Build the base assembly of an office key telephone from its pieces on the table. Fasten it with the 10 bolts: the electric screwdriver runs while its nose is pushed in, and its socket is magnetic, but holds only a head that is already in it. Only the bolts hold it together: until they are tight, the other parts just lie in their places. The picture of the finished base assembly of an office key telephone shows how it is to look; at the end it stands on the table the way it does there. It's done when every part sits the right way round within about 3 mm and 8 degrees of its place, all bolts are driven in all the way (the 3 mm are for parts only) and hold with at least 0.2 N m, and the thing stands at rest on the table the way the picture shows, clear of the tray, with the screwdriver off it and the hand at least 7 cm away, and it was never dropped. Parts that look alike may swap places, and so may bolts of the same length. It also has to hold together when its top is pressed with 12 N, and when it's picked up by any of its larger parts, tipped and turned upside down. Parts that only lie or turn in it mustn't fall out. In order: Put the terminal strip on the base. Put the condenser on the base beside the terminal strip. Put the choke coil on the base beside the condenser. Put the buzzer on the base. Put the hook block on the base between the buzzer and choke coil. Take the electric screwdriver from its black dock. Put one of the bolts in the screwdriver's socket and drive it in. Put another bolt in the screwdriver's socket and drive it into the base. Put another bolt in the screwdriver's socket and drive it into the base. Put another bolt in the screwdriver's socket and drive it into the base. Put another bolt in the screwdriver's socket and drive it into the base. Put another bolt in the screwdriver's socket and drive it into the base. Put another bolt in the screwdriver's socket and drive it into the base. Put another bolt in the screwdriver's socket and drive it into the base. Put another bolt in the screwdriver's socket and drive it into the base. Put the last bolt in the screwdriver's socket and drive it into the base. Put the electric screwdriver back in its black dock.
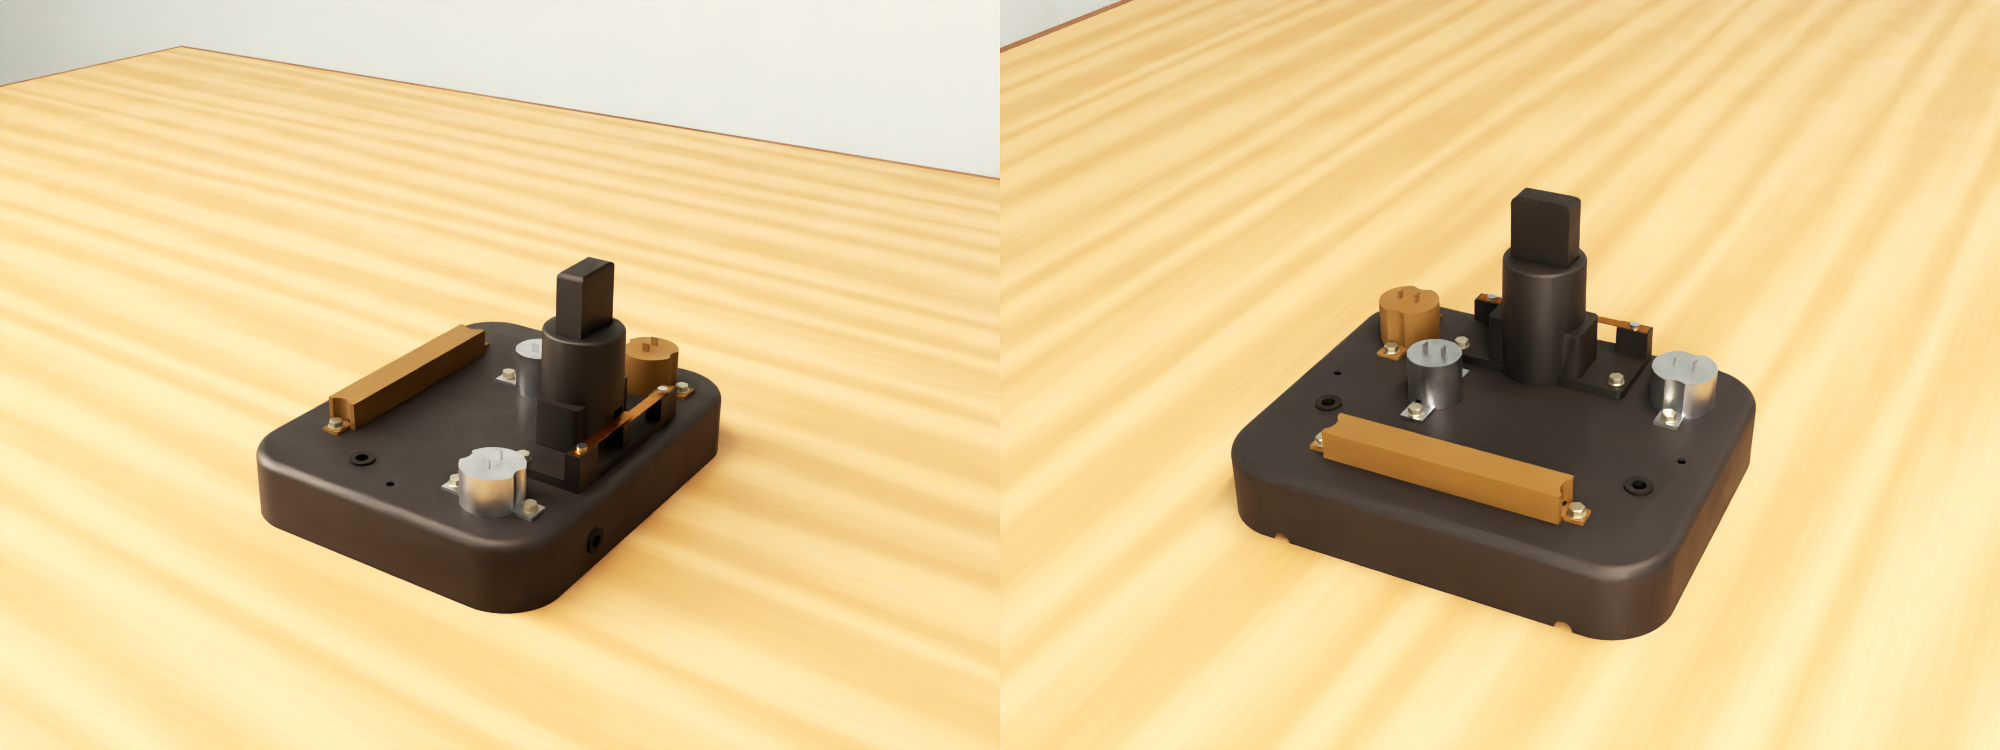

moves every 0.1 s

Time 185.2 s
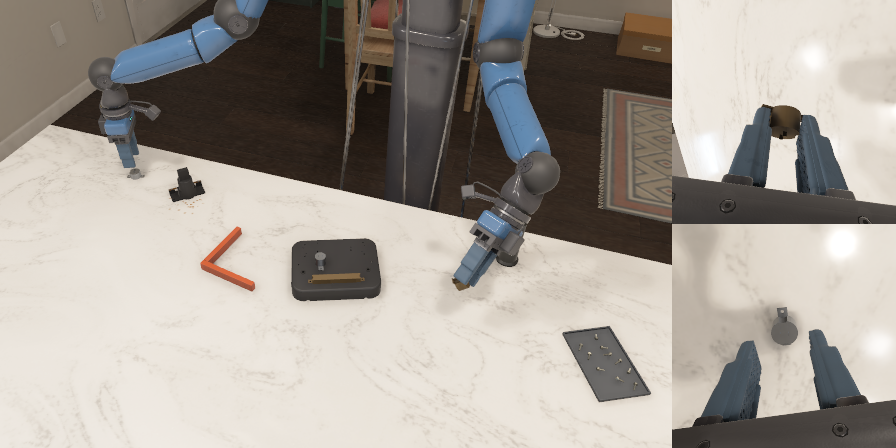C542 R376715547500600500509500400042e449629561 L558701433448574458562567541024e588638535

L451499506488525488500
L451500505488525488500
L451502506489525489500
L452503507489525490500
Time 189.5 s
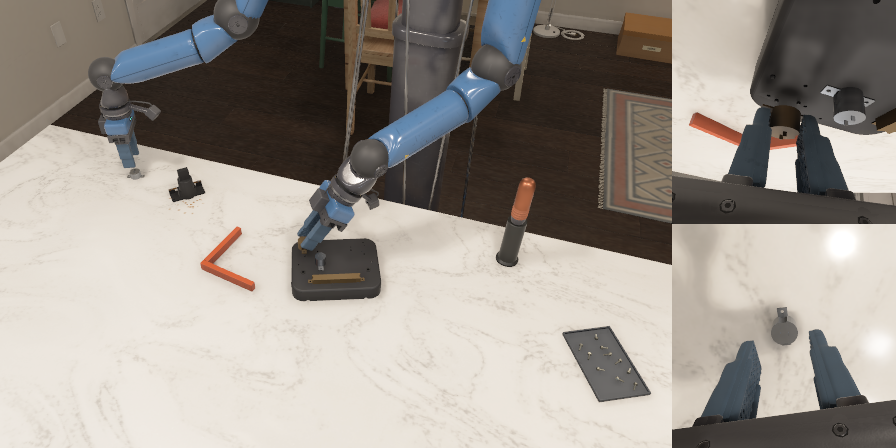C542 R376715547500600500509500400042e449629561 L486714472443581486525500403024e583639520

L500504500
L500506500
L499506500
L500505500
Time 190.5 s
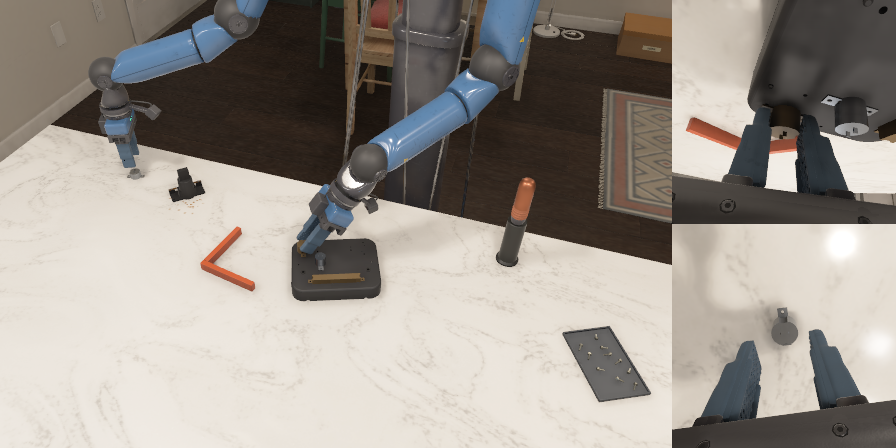C542 R376715547500600500509500400042e449629561 L485717472443581485525500403024e582639519

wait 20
L501502500
L501501499
hold
L502501500
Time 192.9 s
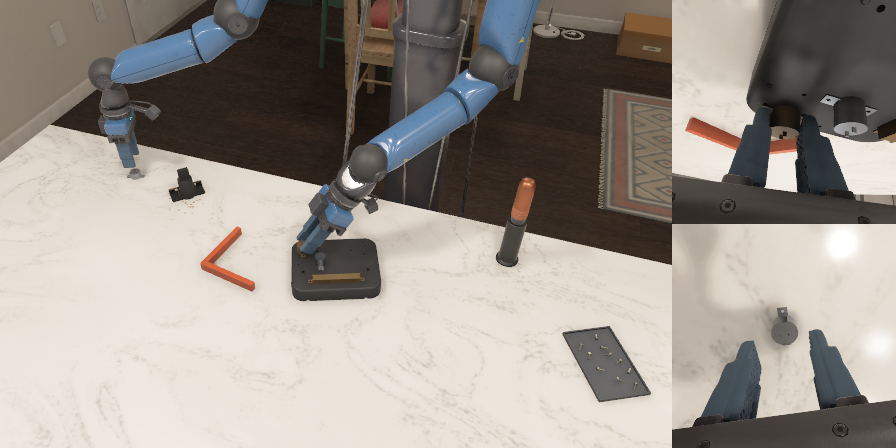C542 R375715547500600500509500400042e449629561 L485717472443581485525500403024e582639519

L502501502
L501501502
L499501502
hold
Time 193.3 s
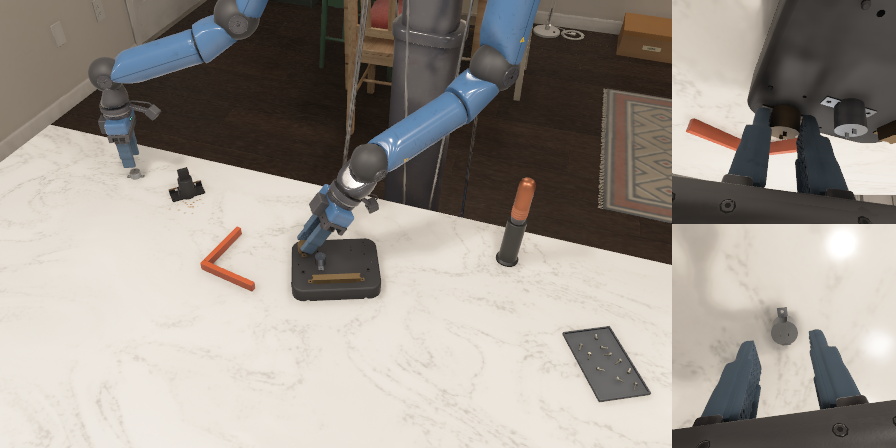C542 R376715547500600500509500400042e450629561 L486717472443581485525500403024e582639519

L498501500500500500500
hold
L499501499
L500502499
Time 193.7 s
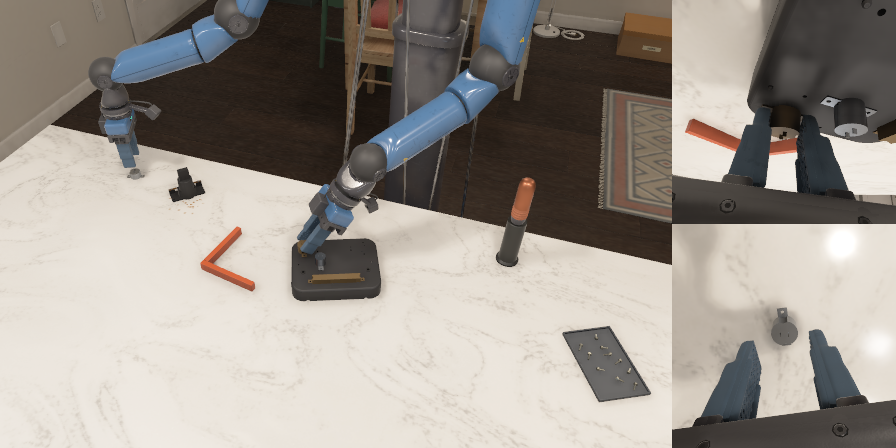C542 R376715547500600500509500400042e450629561 L486717472444581485526500403024e582639519

hold
L500502500
L500503500
hold
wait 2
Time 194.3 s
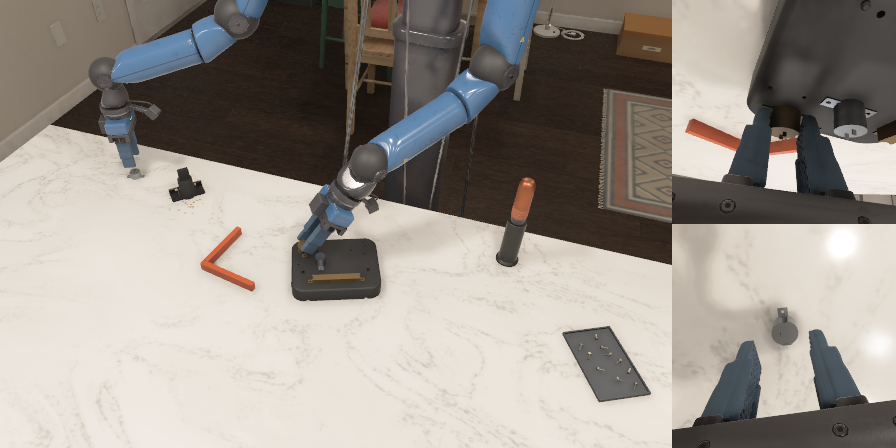C542 R376715547500600500509500400042e449629561 L486717472443581485526500403024e582639519

L499503500
hold
hold
hold
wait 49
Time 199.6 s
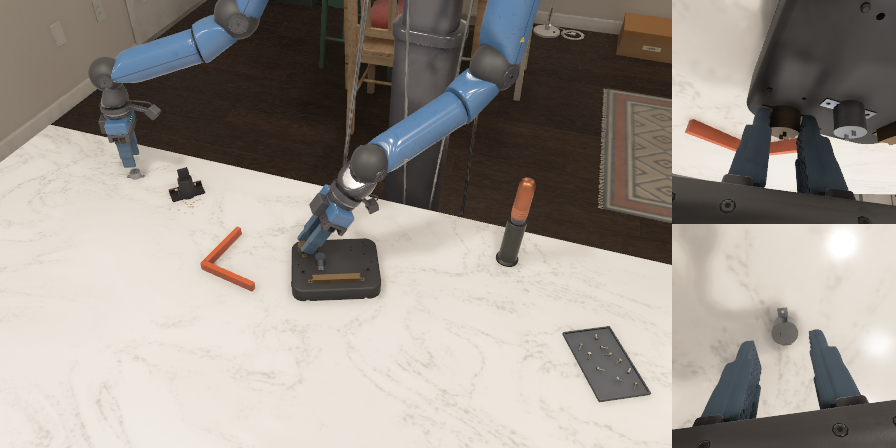C542 R376715547500600500509500400042e449629561 L486717472443581485526500403024e582639519

hold
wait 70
L499502500500500500515
L499502500500500500511
hold
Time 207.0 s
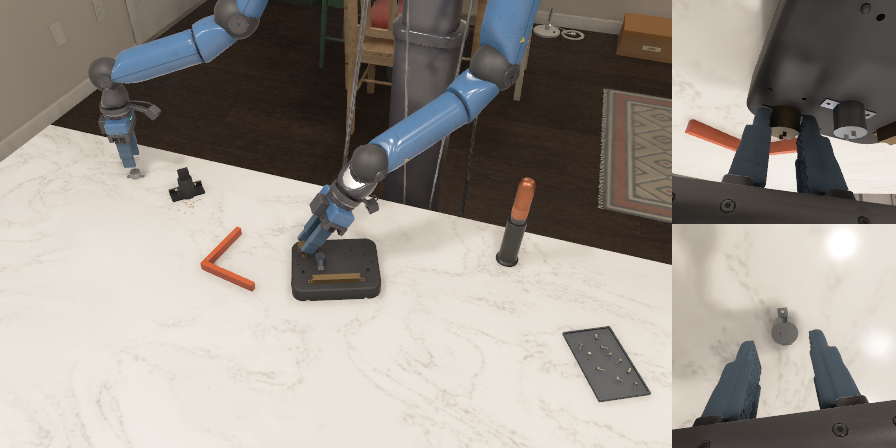C542 R376715547500600500509500400042e449629561 L486717472443581485526500403024e582639519

hold
hold
hold
hold
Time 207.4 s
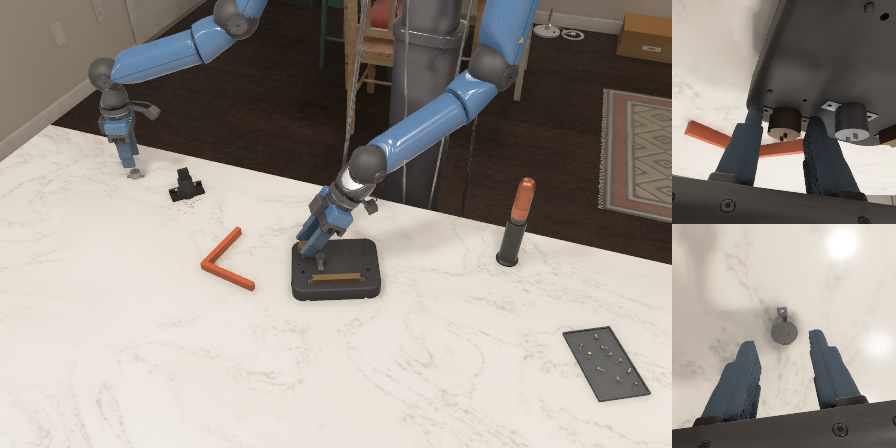C542 R375715547500600500509500400042e449629561 L485718472443581485526500403035e582639519

L501497500
L501493500
L501489500
L501485500
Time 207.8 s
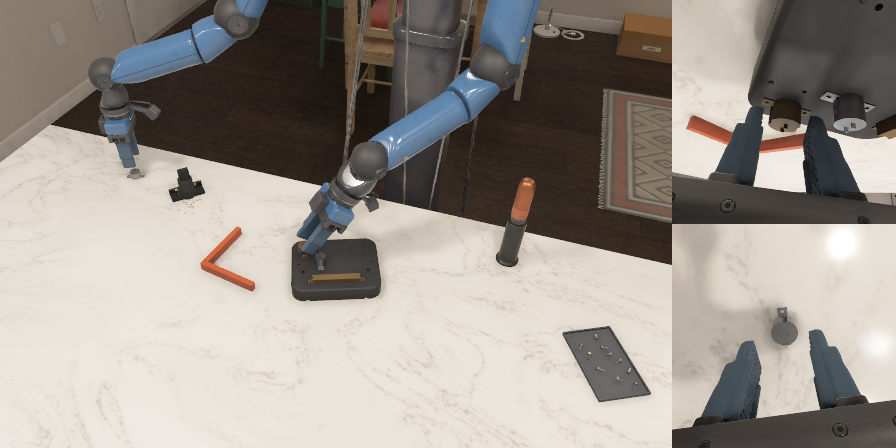C542 R376715547500600500509500400042e449629561 L486715472443581485526500403035e583639520

L500486500
L500490500
L500495500
L500498500
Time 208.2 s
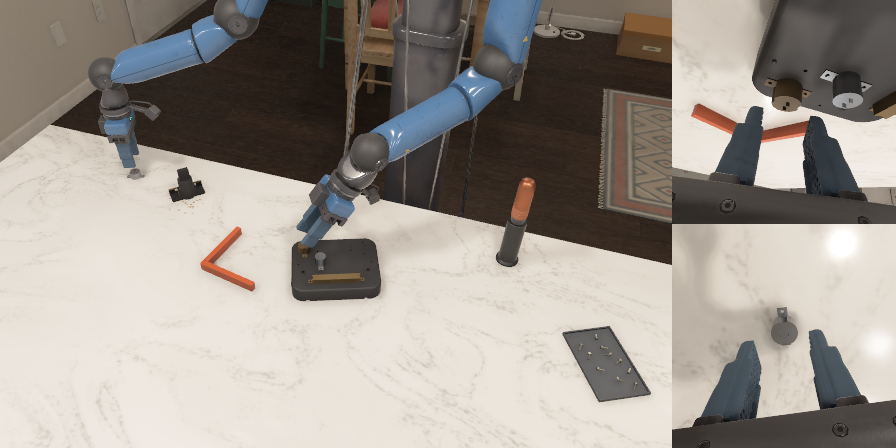C542 R376715547500600500509500400042e449629561 L486710472443581485526500403035e585639521

hold
hold
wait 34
R500501500
R500504500500501500500
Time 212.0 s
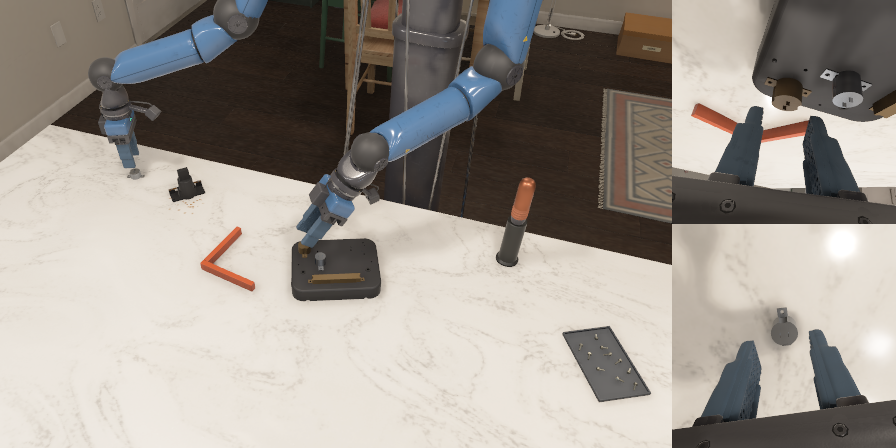C542 R376716547500600500509500400042e449629561 L486710472443581485526500403035e585639521

R500507500500503500500
R500510500500504500500
R500513501500503500500
R500513501500502500500
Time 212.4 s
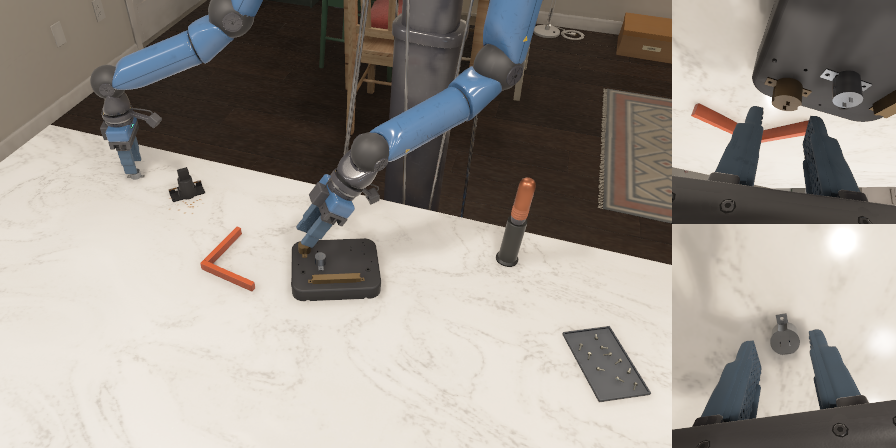C542 R375721547500600500504500400042e447628560 L486710472443581485526500403035e585639521

R500512500
R500512500
R500510500
R501507500
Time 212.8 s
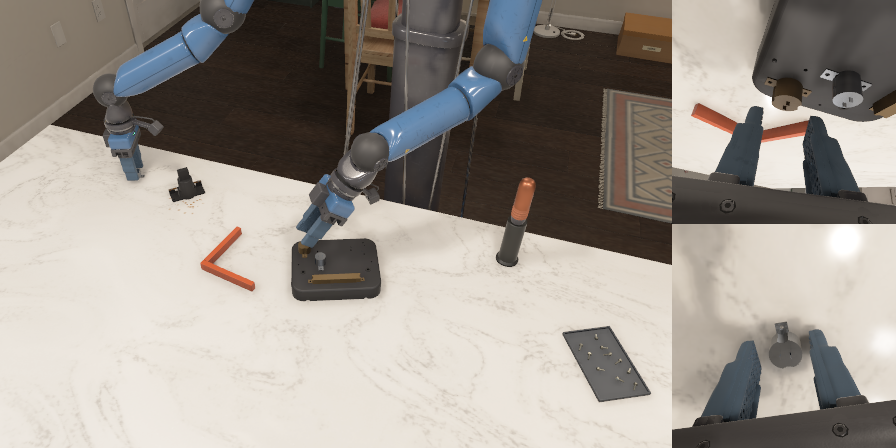C542 R376726547501600500503500400042e443625559 L486710472443581485526500403035e585639521

R501504500
hold
hold
R500500500500500501460
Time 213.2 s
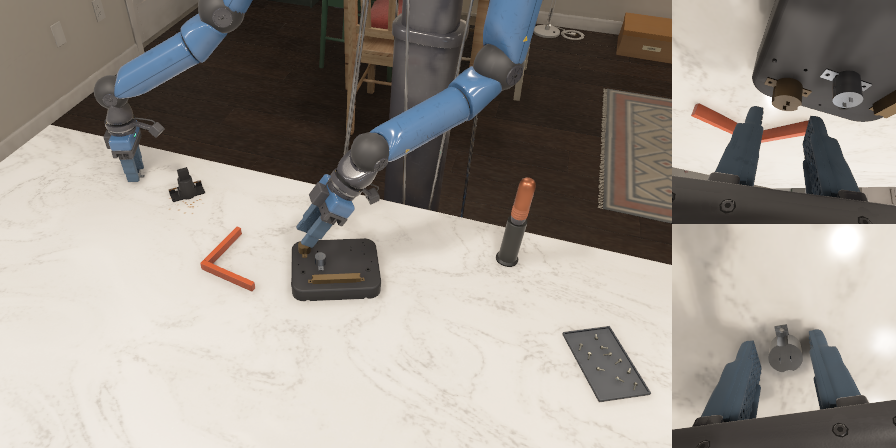C542 R376726547500600500503500400042e442625559 L486710472443581485526500403035e585639521

R500500500500500500460
R500499500500500500460
R499499500500500500466
hold
